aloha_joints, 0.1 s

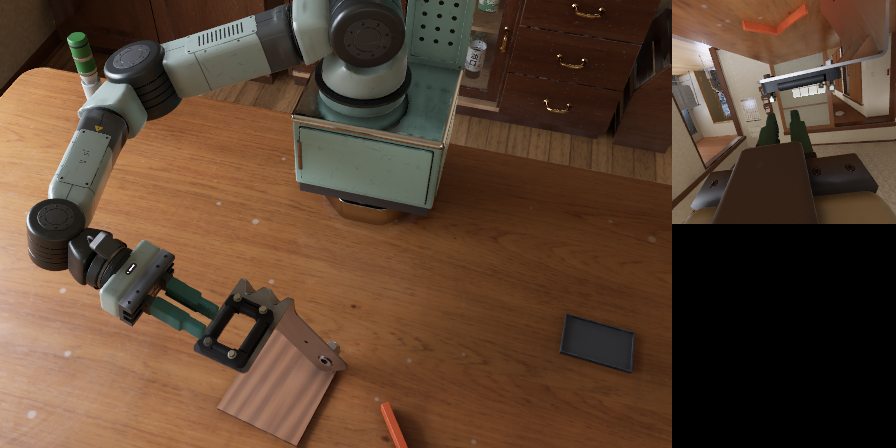R joints 73 104 93 85 150 -69 -81, 504 -117 240, 17 95 -24, -98 19 2, 20. Camera 923 170 1002, -62 -16 -77, -26 96 1
[1.273, 1.819, 1.629, 1.482, 2.611, -1.211, -1.417, 0.21]

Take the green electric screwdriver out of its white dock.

[1.294, 1.666, 1.585, 1.588, 2.524, -1.165, -1.311, 0.21]
